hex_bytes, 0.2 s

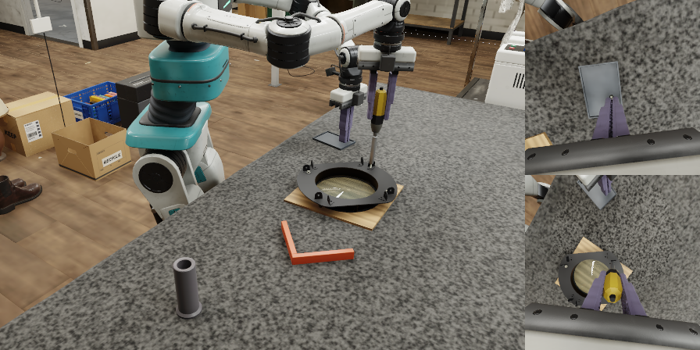R 292 446 1101, -1 100 0, 99 1 -11, 29. L 259 625 1343, -1 100 0, 70 0 71, 3. Base. Camera 1400, 0 49 87, 100 0 0

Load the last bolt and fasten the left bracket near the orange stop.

7F280381F800800800DAD800800800800800800FF3800800800
